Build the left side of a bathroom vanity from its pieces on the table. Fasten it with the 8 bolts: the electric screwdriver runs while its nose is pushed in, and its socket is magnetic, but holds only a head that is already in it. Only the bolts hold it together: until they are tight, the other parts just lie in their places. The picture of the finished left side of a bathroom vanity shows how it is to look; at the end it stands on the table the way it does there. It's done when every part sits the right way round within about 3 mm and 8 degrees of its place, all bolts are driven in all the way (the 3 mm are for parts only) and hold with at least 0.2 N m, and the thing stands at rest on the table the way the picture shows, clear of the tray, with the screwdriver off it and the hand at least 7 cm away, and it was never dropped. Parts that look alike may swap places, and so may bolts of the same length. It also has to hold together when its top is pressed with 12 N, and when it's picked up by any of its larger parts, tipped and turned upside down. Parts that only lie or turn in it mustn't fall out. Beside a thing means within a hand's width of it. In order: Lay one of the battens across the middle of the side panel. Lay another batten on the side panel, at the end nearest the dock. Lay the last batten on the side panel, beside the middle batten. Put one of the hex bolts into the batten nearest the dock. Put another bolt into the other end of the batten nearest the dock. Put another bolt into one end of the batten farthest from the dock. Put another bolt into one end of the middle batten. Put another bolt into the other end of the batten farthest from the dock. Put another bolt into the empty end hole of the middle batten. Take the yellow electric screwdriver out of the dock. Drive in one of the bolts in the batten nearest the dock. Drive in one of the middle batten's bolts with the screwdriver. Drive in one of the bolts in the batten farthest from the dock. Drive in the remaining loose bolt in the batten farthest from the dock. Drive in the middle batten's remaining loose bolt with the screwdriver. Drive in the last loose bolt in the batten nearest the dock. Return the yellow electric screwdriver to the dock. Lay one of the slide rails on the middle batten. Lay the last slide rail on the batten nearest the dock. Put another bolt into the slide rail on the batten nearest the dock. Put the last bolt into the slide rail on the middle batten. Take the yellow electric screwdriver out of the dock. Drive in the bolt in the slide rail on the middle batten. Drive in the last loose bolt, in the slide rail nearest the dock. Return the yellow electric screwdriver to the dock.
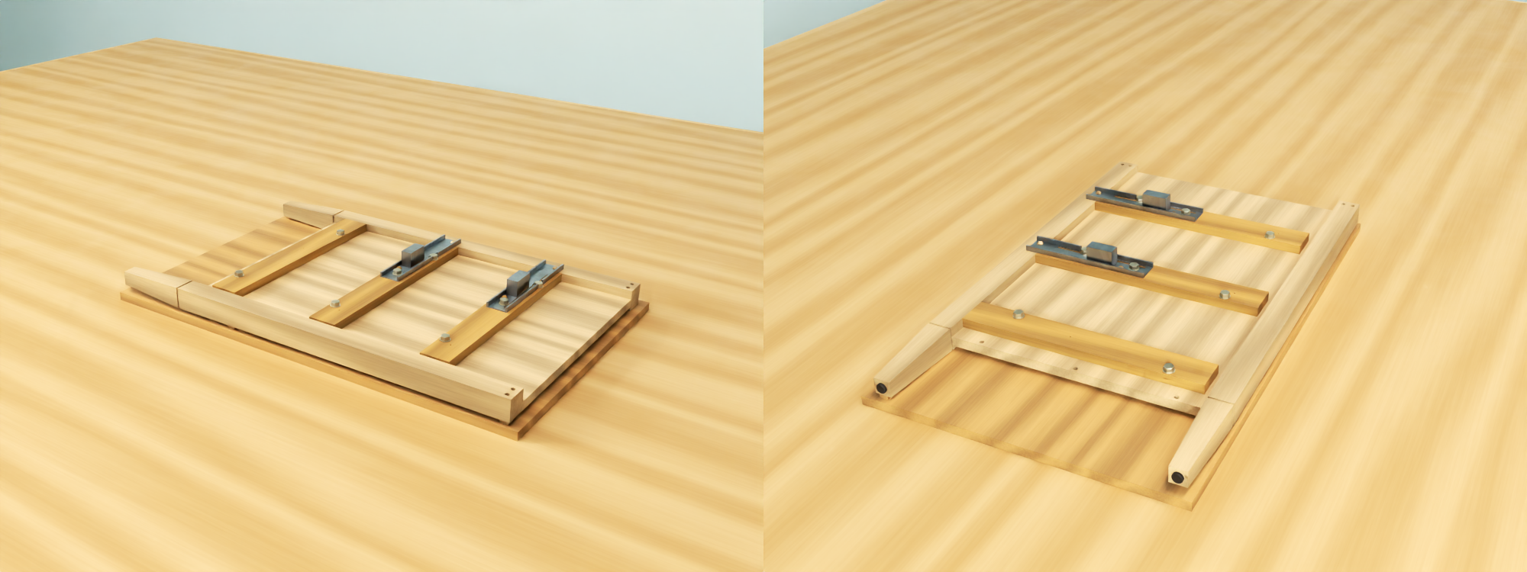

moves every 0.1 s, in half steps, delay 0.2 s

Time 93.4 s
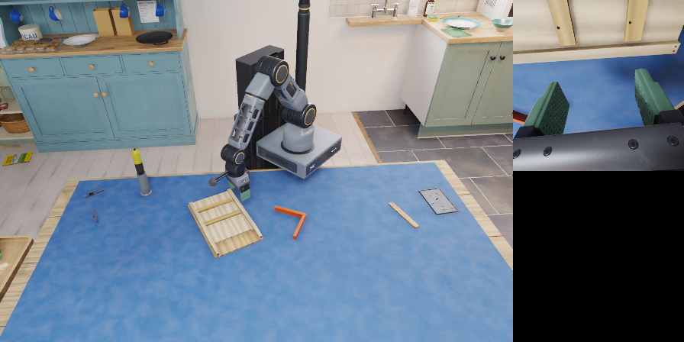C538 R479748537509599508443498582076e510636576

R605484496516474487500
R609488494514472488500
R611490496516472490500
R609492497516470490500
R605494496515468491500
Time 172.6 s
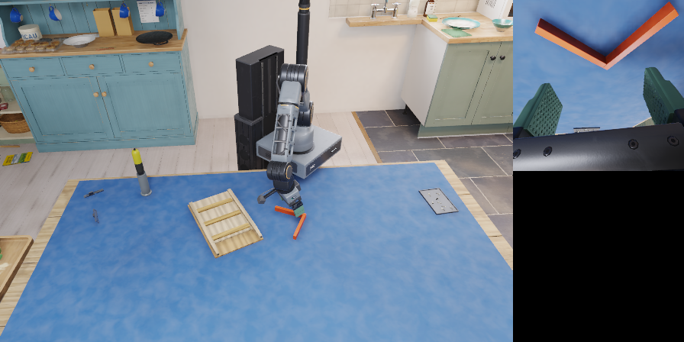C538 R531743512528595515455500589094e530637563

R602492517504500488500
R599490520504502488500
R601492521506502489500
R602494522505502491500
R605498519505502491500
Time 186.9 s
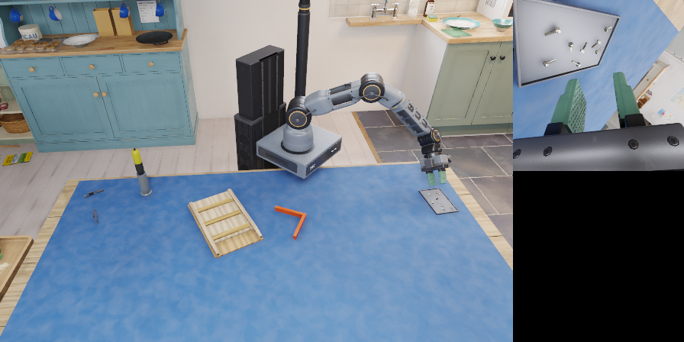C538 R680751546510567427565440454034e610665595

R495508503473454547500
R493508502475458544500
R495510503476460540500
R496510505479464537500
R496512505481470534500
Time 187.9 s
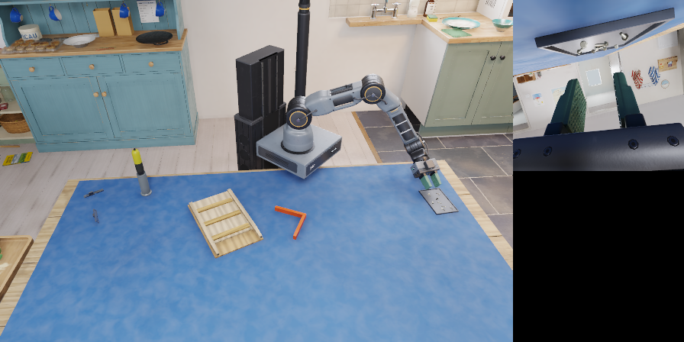C538 R679756548524547415596498526034e612668599

hold
hold
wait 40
R498502499500500500481
R497508498500502500500
R497516498500506500500
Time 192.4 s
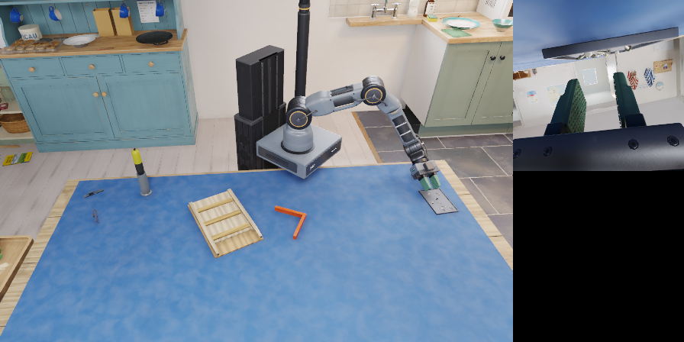C538 R679758548524547415596500527034e613670599

R498520499500506500500
R499518502500504500500
R500512500
R498510499
R500510497
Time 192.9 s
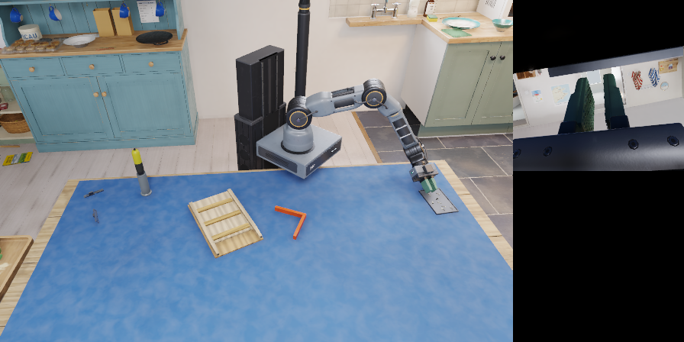C538 R678762548521547414597500524015e614673599

R498508499
R500506500
R500506500
hold
hold
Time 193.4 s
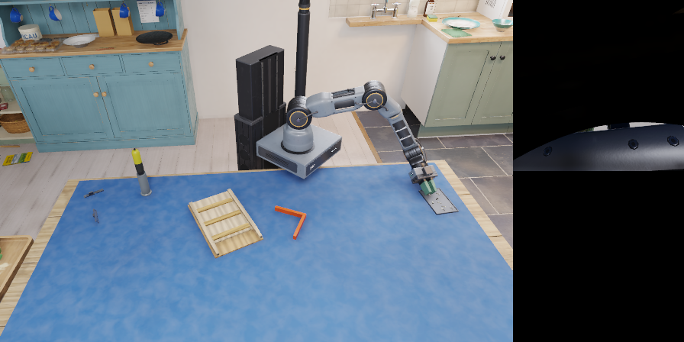C538 R678764548521547414597500524015e615675599

hold
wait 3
R498500499502502501485
hold
R500500500500500500500
hold
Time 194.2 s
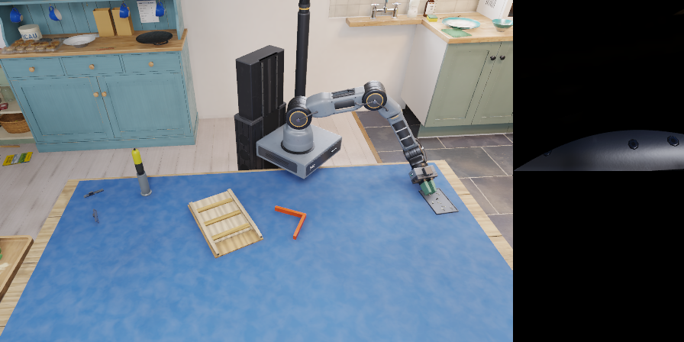C538 R678764548520547414597500523015e615675599

hold
hold
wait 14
R500488500
R497474500
R486460499503512500500
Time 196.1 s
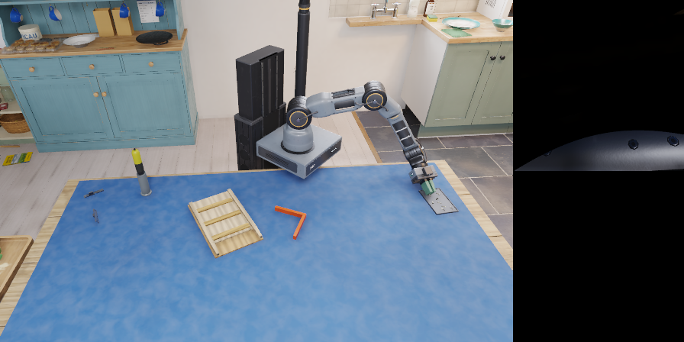C538 R678764548520547414597500523006e615675599

R467452497506526502500
R447452496509542502500
R427458496513558500500
R415466494516568500500
R414472493517570498500
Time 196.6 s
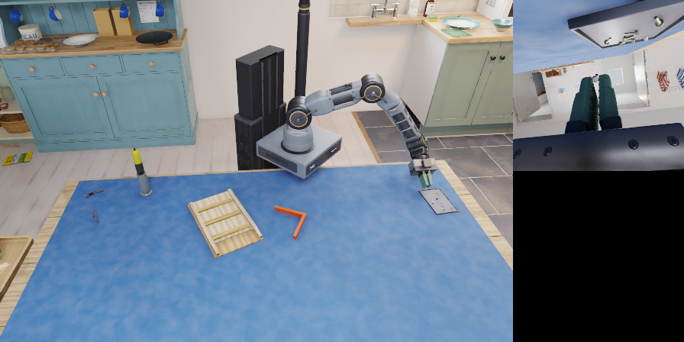C538 R670753547501551414600500501006e612667599

R412478492517572495500
R412480492515572494500
R411482493513572493500
R410482495513572490500
R408484496511572489500
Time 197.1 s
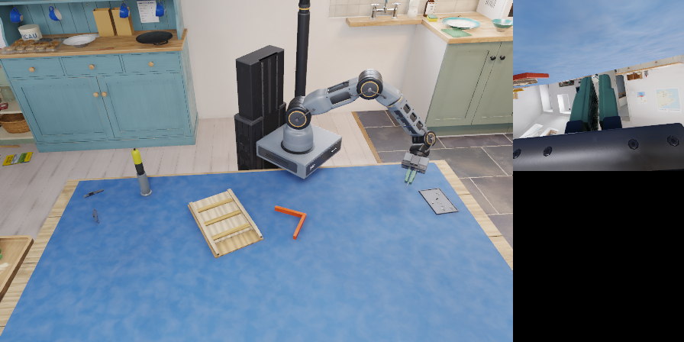C538 R647747545455563437581499442006e607660594

R407488495510572487500
R407490492508572486500
R408490491507572485500
R409490492504572485500
R411490493501572486500
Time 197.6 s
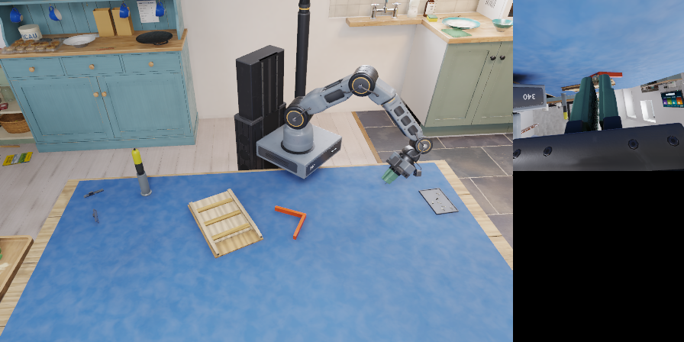C538 R622743544436574480529499404006e598652584

R411492493500570484500
R411494493498570483500
R411496493495570483500
R411494493493572487500
R411494493491570488500
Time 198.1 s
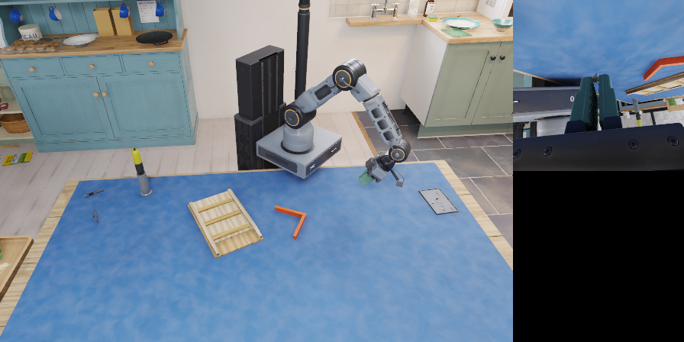C538 R598741543449584518466499406006e581642575

R413496495490570487500
R413496495489568489500
R410496495486568492500
R410500495487570494500
R413504495485570496500
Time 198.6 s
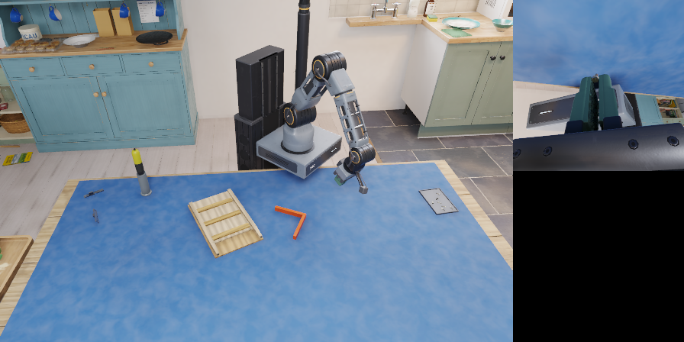C538 R574740542477591535416500446006e562633574

R413502495484568498500
R410500495483568499500
R411500493483568502500
R412502492485568503500
R414504493485570506500
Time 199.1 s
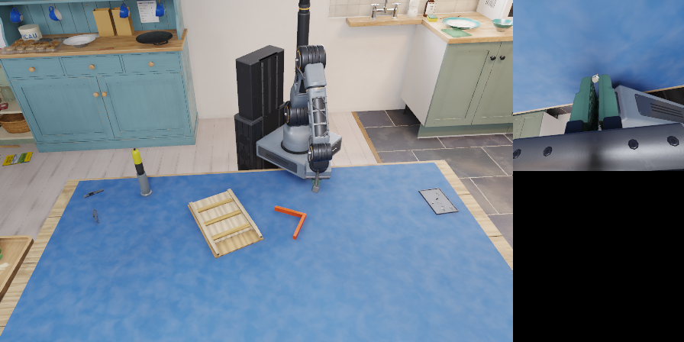C538 R553741541500596529400500501006e545627579

R414504499485570509500
R414502499487568510500
R411502496487568513500
R411504493489568514500
R412504492489568514500
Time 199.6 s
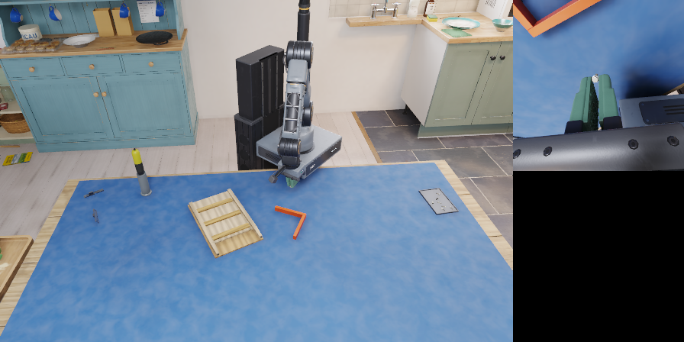C538 R528742541508599510425500566006e536625585

R412506492492570517500
R411508493495570516500
R411510496496568518500
R411510496499568517500
R411510493501570518500
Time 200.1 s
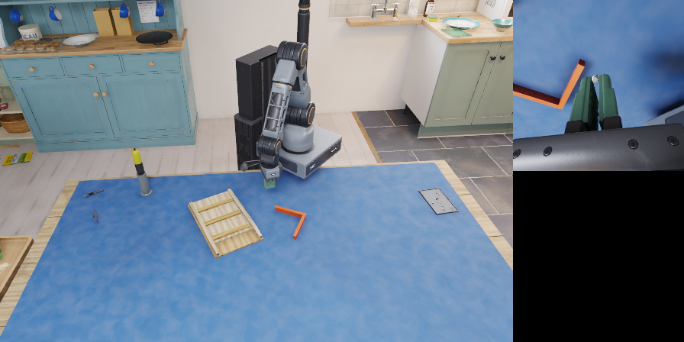C538 R504743540498600500480500598006e529626585

R411510491504570518500
R417510493505566517500
R422510492506562515500
R431512494506556515500
R438516494506548512500
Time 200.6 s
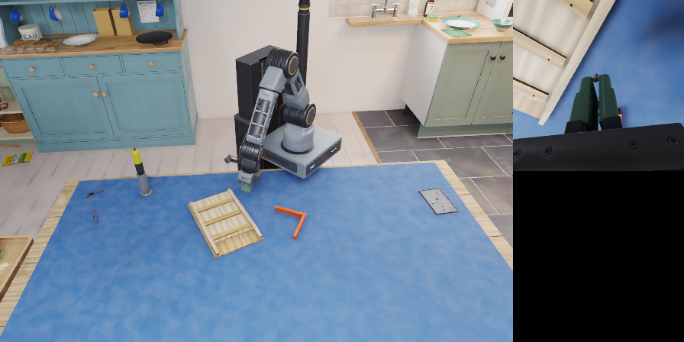C538 R481746539485599507542499591006e520630579

R448520495507540508500
R459522493507532508500
R474522495505520507500
R487520497503510502500
R494514498500504500500
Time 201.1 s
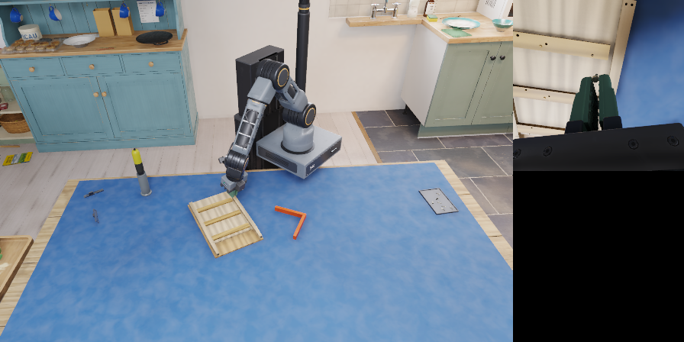C538 R467751538482596519573500568006e511638572

hold
hold
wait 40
R499502502
R498514503
R496528502
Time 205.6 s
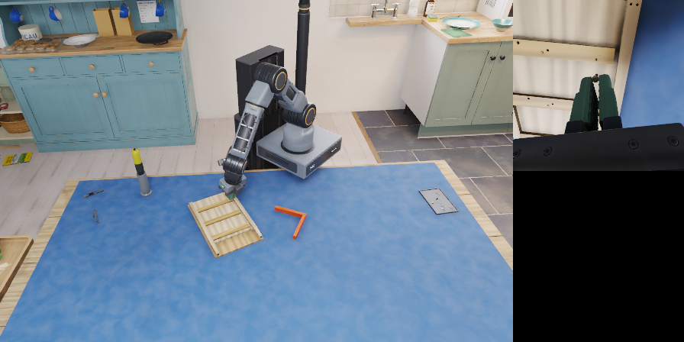C538 R466753538482596520575500566006e509640570

R495534503
R495532506
R496526505
R497516500
R498510499
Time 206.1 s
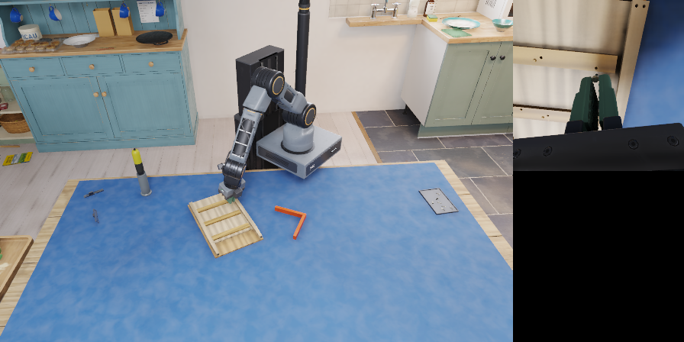C538 R465760539482596520575500566006e506644568

hold
R500504500
R499504502
R499504502
hold
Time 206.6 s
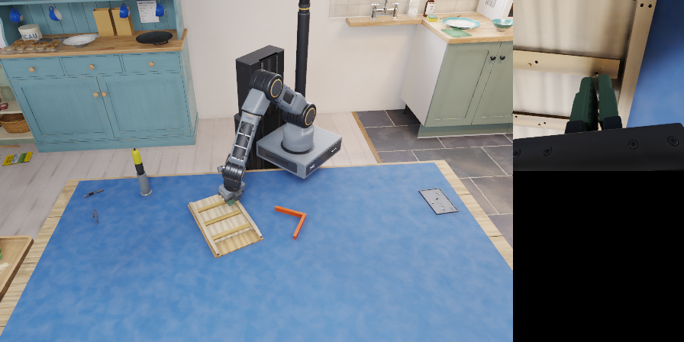C538 R465762539482596520575500566006e505646566

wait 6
R498498499
R498496499
R500496500
R503498500
R503500500
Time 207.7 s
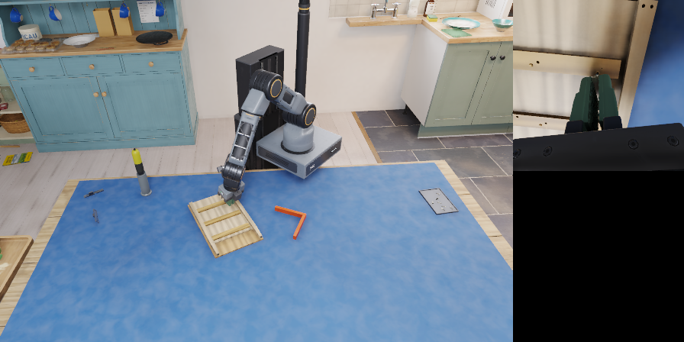C538 R464762538482596520575500566006e505646566

hold
R500502500
R500504500
R500504500
R500504500
hold
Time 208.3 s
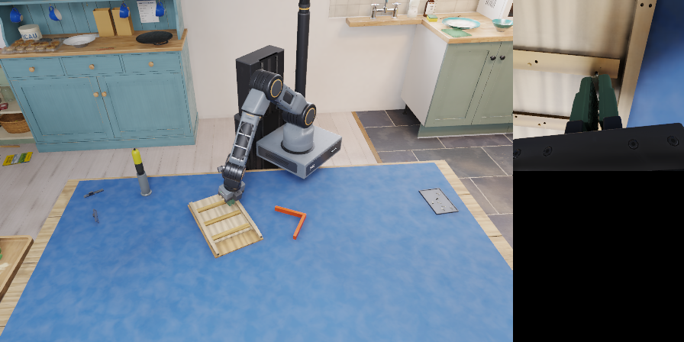C538 R465762538482596520575500566006e505646566

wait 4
R500500500
R500496497
R500494500
hold
hold
hold
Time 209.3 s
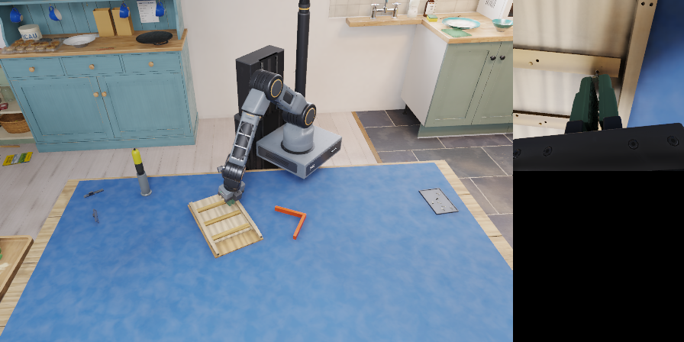C538 R465762538482596520575500566006e505645566

R499502502
R499504502
R502506501
R503506500
hold
hold
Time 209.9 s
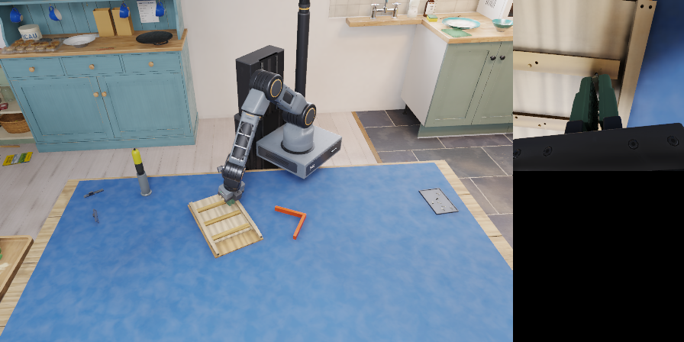C538 R465763539482596520575500566006e505646566

hold
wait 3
R500500500
R499498502
R499496502
R502498501
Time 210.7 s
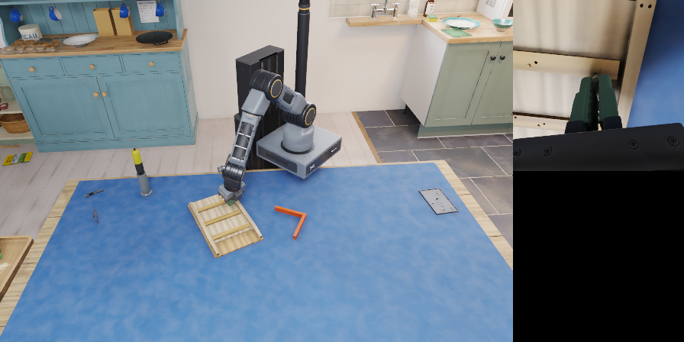C538 R465763539482596520575500566006e505646566

hold
hold
R498502499
R498504499
R500506500
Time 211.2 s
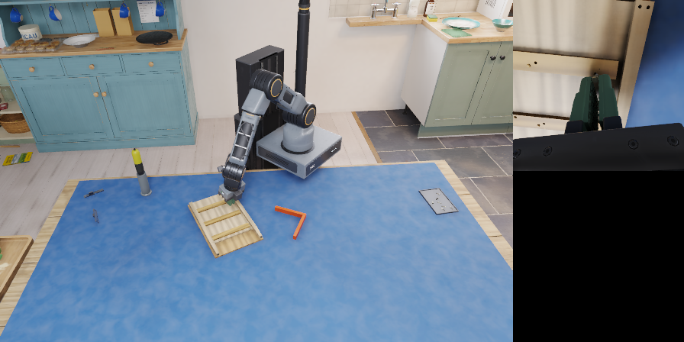C538 R465762539482596520575500566006e505645567

R500506500
hold
hold
hold
hold
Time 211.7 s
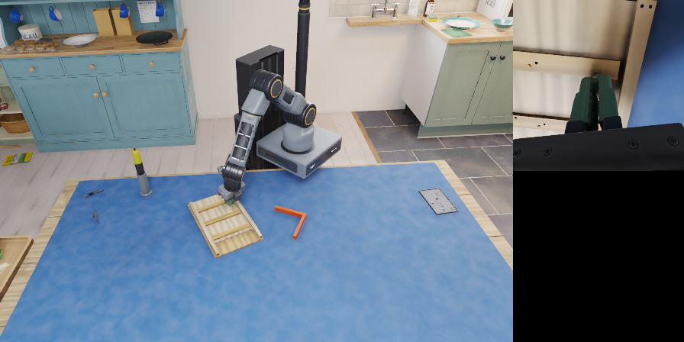C538 R465763539482596520575500566006e505646566

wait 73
R502502501
R499498502
hold
hold
hold
hold
hold
hold
hold
hold
hold
hold
hold
hold
hold
hold
hold
hold
hold
hold
hold
hold
hold
hold
hold
hold
hold
hold
hold
hold
hold
hold
hold
hold
hold
hold
hold
hold
hold
hold
hold
hold
hold
hold
hold
hold
hold
hold
R502498501
R503498500
hold
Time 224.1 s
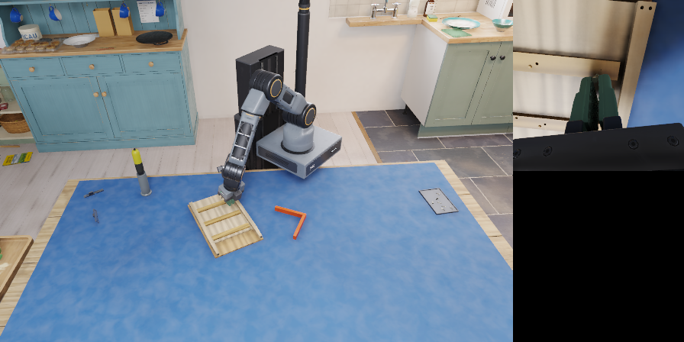C538 R464762539482596520575500566006e505646567

hold
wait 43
R500502500
hold
R500504500
hold
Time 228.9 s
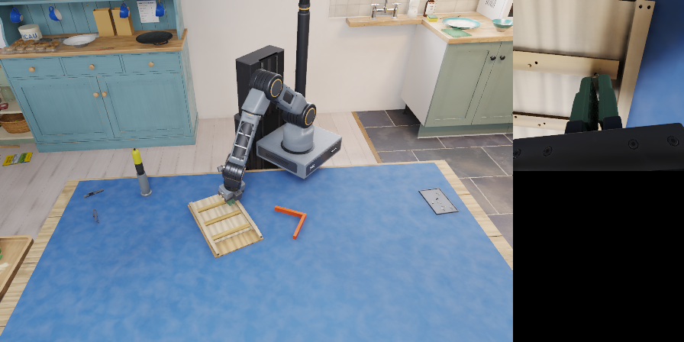C538 R465762539482596520575500566006e505645566

R502504501
hold
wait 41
R502502501
R502496501
hold
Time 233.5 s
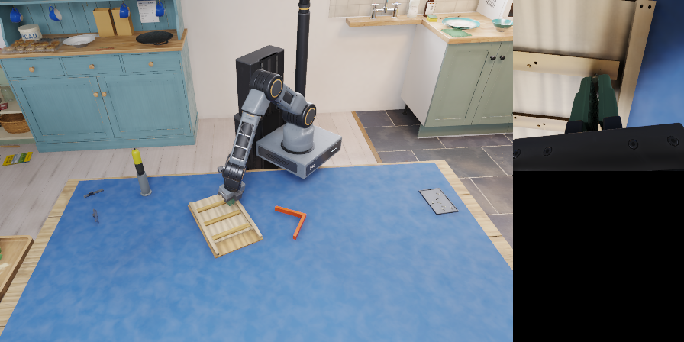C538 R465763539482596520575500566006e505646566

R500496503
hold
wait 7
R498500499
R497502498
hold
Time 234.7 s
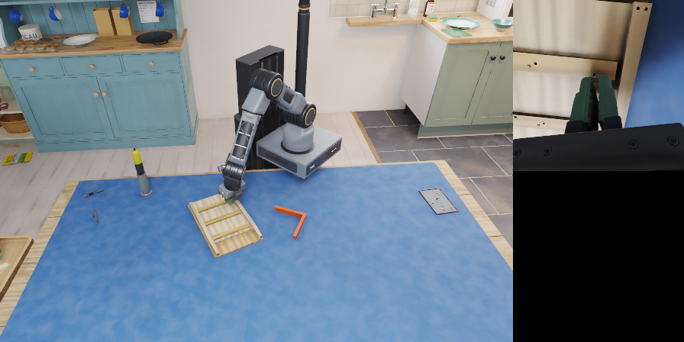C538 R465762539482596520575500566006e505645567

hold
R500502500
R500504500
R500506500
hold
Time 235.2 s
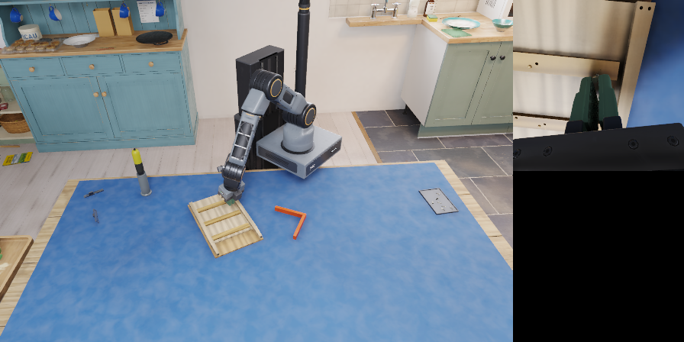C538 R465762539482596520575500566006e505645567

hold
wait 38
R502500501500500500514
R502500501500500500505
hold
hold
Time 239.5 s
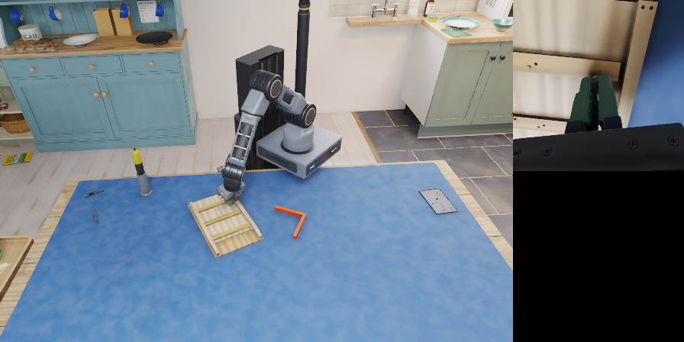C538 R464763539482596520575500566007e504646566

hold
hold
hold
hold
hold
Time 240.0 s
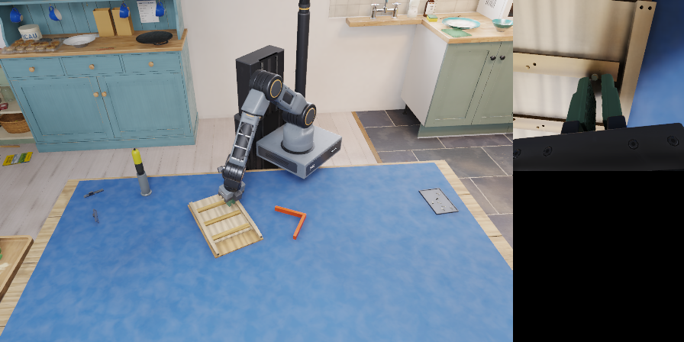C538 R465763539482596520575500566011e504646566

hold
hold
hold
hold
hold
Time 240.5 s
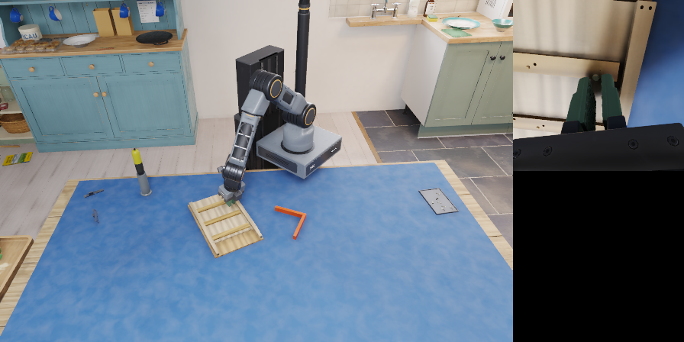C538 R465763539482596520575500566011e504646566

hold
hold
hold
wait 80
R500494500
R500484500
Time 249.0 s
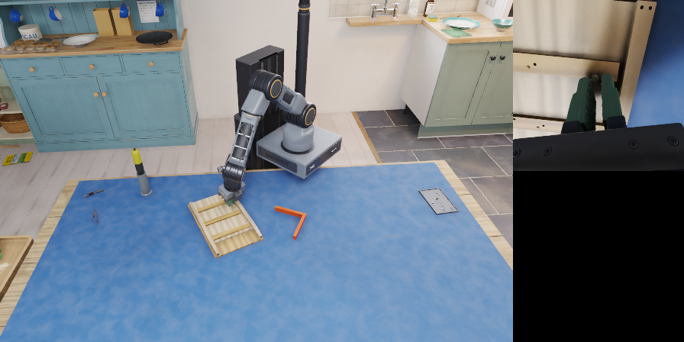C538 R465763539482596520575500566011e504646566

R500470500
R500460497
R500458497
R500460497
R500466500
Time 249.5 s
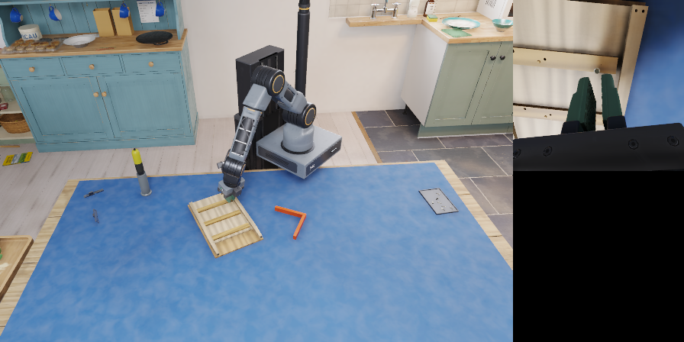C538 R465756539482596520575501566011e507643569

R499474502
R499484502
R499492502
hold
R500500500
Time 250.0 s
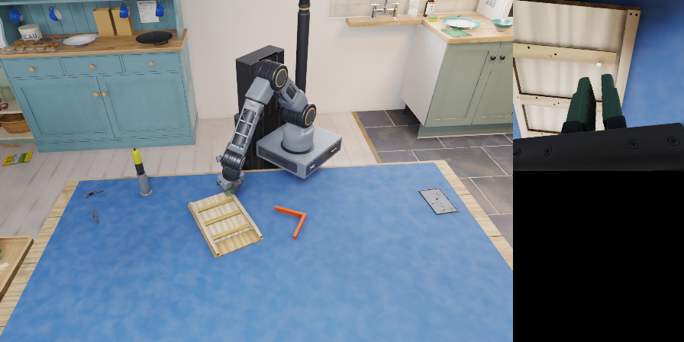C538 R464750539482596520575500566011e509639572

hold
B499500500
B493500500
B480500499
R496500502500502500500 B464500495
R488500509500504500500 B452501487
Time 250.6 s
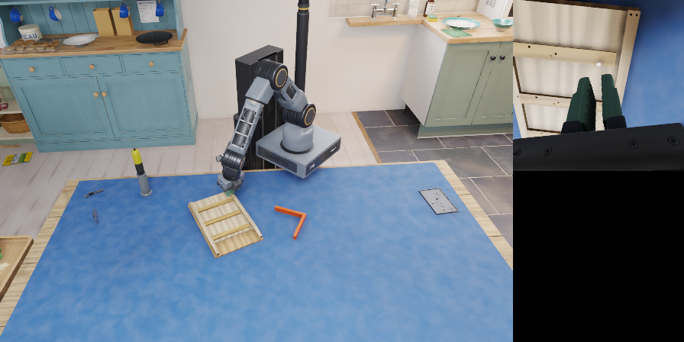C538 R464749539482596520574500567011e509638573

R486500512500504500500 B445502486
R493500509 B443502487
B446503490
R503500500 B456503492
R508500496 B469503494
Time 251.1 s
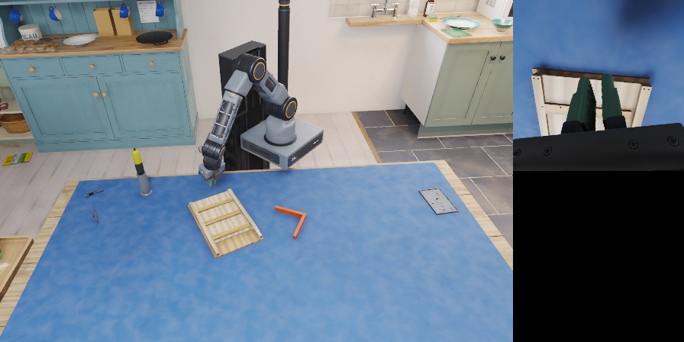C538 R442749559482596520576500566011e490639589

R511500493500498500500 B484502498
R511498493500496500500 B496502504
R518500486500494500500 B501502517
R525500481500492500500 B501502531
R530500478500490500500 B500502544
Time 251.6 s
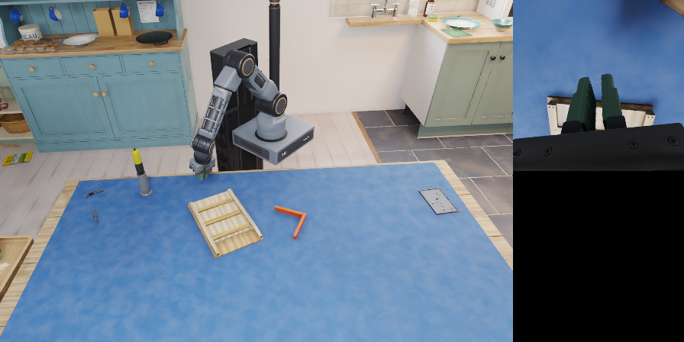C538 R435749565482596520575500566011e480638599

R536500477500488500500 B500502554
R536500480500490500500 B500502562
R530500485500492500500 B500502569
R524500489500492500500 B500502575
R521500493500494500500 B500502578
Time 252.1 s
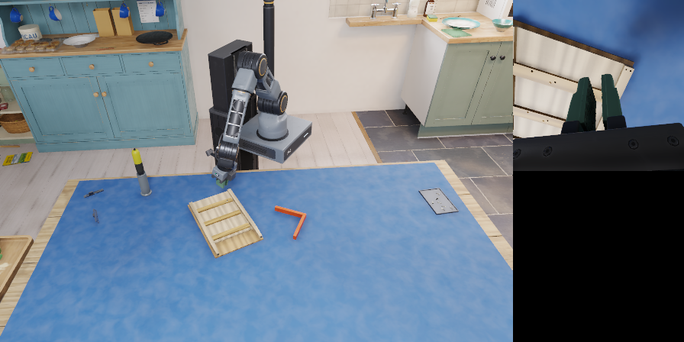C538 R460749551477596514554500584011e492638595

R517500495500496500500 B500502579
R510500497 B500502579
B500502576
R497500500 B500502571
R489500501500502500500 B500502563
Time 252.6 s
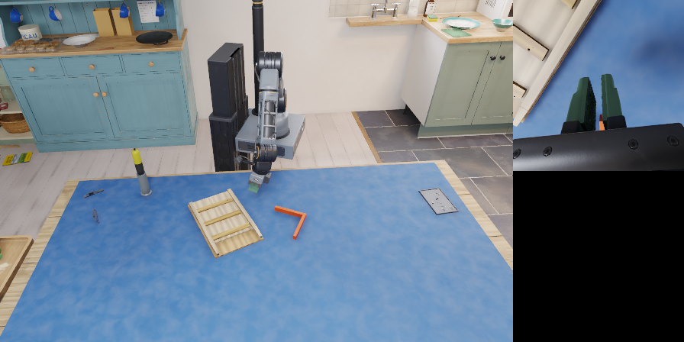C538 R493749542474596506525500597011e510638594

R479500501500504500500 B500502554
R473500499500508500500 B499502544
R468500498500510500500 B499502532
R464500497500510500500 B499502520
R462500496500510500500 B500502507
